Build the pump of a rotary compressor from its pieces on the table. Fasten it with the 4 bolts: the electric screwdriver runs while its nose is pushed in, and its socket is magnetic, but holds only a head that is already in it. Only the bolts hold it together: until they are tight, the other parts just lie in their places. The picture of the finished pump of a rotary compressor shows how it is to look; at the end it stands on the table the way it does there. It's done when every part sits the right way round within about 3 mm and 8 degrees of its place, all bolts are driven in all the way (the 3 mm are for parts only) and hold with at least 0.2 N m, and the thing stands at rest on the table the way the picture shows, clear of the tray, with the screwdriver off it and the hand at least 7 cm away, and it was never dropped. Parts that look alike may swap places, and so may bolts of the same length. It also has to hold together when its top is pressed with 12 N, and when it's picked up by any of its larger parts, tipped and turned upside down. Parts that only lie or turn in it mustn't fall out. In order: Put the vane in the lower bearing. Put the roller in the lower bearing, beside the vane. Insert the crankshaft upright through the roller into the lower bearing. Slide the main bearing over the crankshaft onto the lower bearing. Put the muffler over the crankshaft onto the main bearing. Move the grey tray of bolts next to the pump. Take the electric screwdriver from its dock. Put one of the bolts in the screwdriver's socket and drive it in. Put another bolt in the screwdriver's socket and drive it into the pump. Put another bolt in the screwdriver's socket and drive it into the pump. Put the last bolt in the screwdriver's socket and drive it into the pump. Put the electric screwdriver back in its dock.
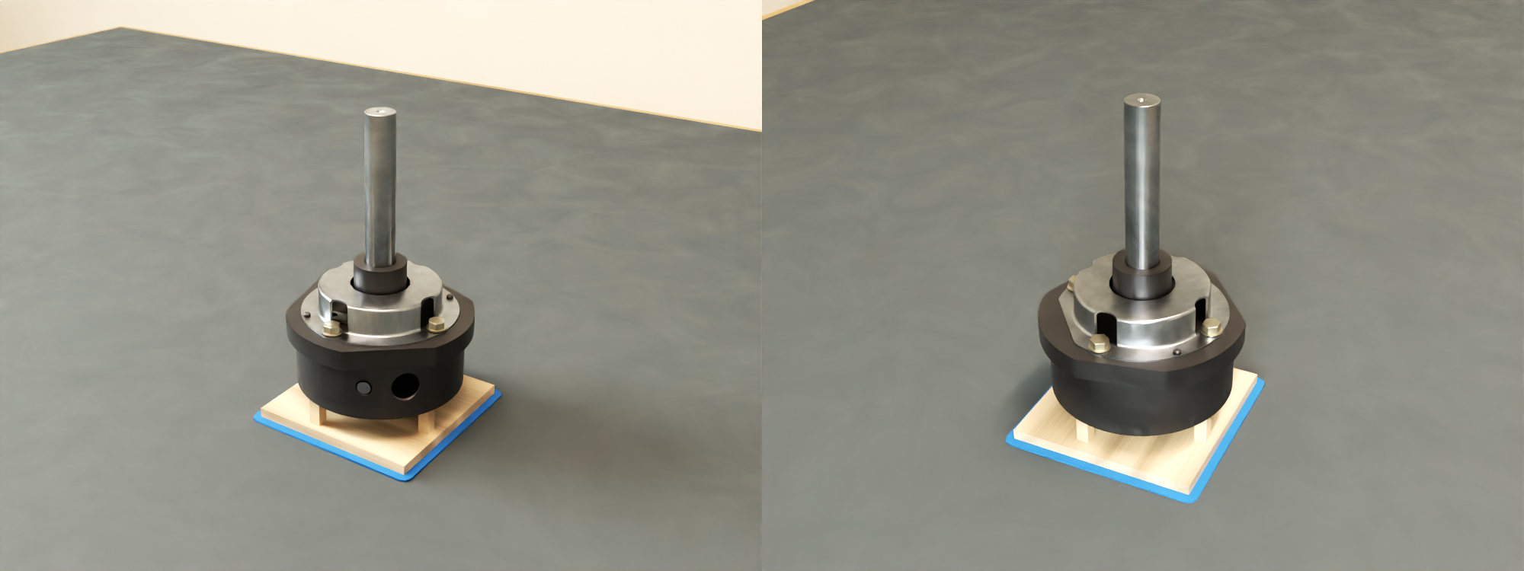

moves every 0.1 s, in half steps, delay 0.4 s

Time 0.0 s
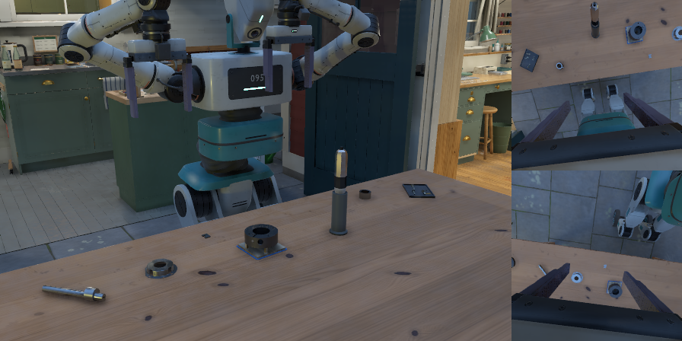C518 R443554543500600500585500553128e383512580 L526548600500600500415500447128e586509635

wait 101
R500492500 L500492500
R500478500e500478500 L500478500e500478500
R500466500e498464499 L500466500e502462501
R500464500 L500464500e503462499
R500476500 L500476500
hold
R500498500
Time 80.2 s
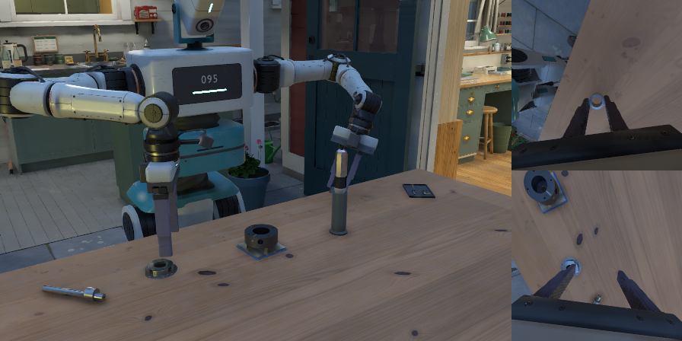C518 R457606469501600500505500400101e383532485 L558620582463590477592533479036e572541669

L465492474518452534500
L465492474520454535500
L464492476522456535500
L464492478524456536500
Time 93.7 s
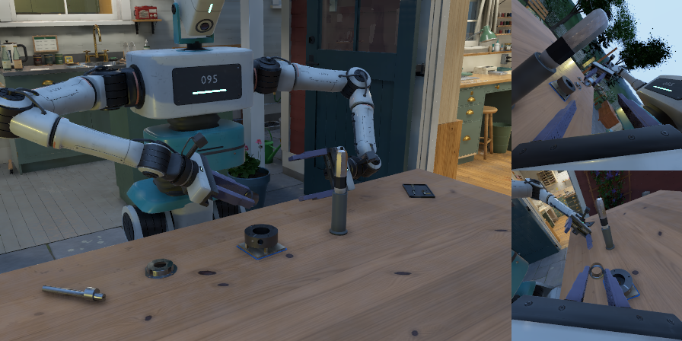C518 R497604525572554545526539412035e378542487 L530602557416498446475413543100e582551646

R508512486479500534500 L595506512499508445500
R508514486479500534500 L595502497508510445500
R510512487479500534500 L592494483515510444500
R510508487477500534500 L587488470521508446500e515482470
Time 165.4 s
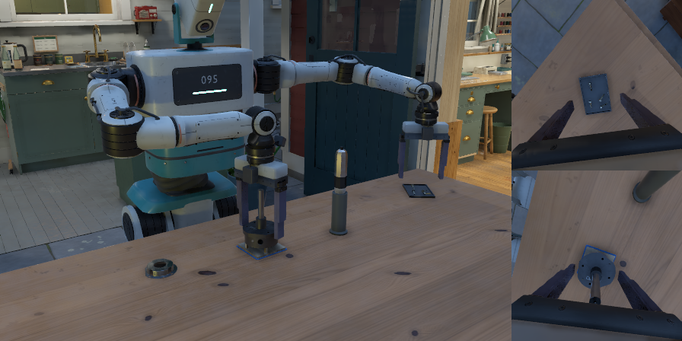C518 R503621516500600500572500431104e434553487 L631621612500600501599500490112e576541661

R473470477500500500500
R465476474500502500500
R453488473500504500500
R439498474500508500508
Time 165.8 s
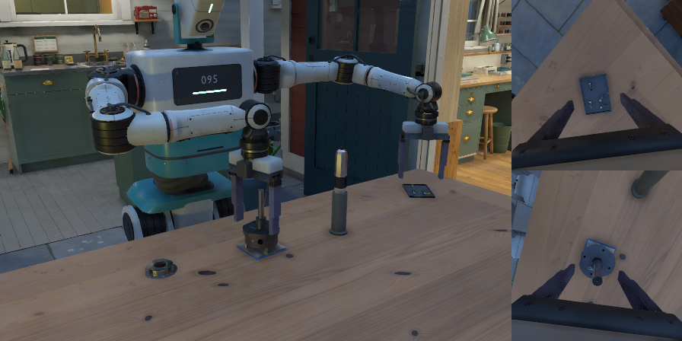C518 R500616512500600500572500431104e430551486 L631621612500600500599500490112e576541661

R424510474500510500500
R413518474500512500500
R405520473501514503500
R404520470501514503500
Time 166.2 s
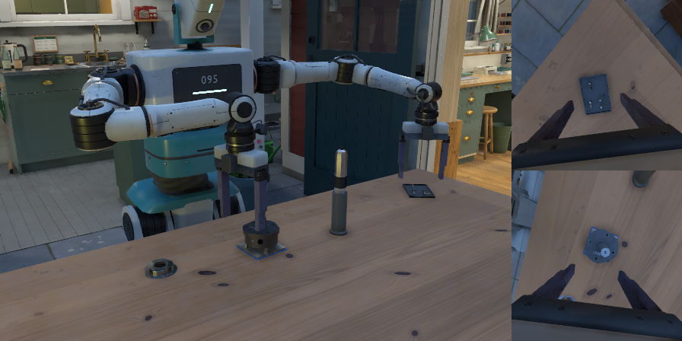C518 R491612506501600500571499429104e421549483 L631622612500600500599500490112e576541661

R404520470499514502500
R407518469499514502500
R416516473502512501500
R431512477502508501500
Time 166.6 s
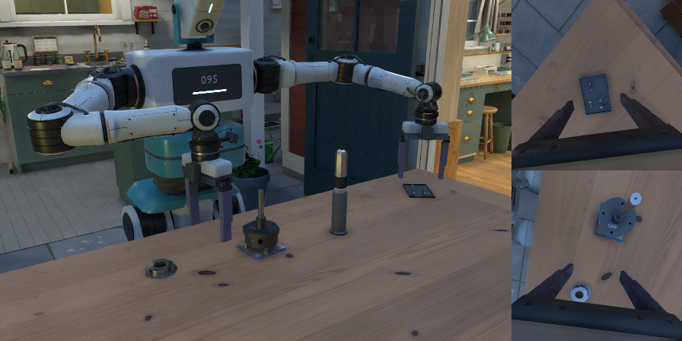C518 R469616499501600500563500422112e395550483 L631622612500600500599500490112e576541661

R450508485499506502500e453488519
R469504491499504502500
R485500494
hold
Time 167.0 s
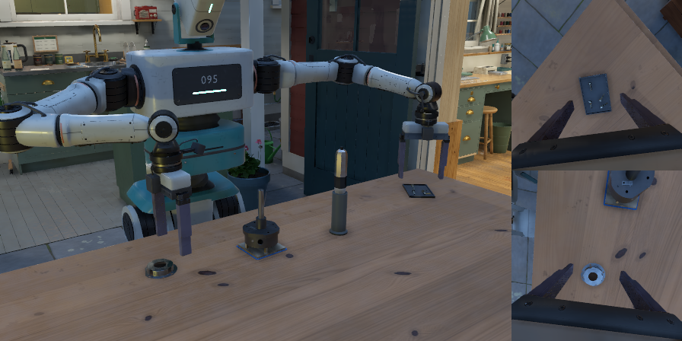C518 R452619494501600501556500417112e379550487 L631621612500600500599500490112e576541661

R500502500
hold
hold
hold
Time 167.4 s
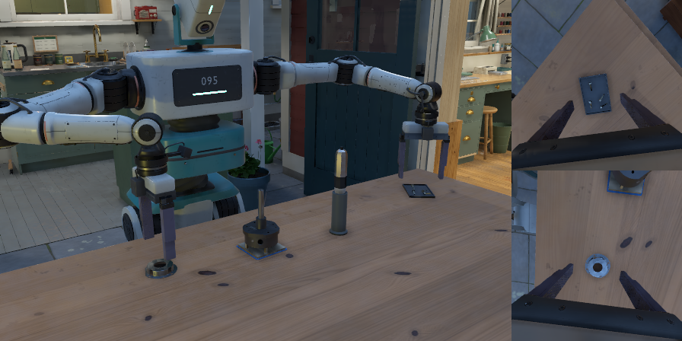C518 R446620492501600500554500416112e371548490 L631621612500600501599500490112e576542662

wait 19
R500502500500504500466
R500506500500508500500
R499512497500516500500
R502520496500526500500
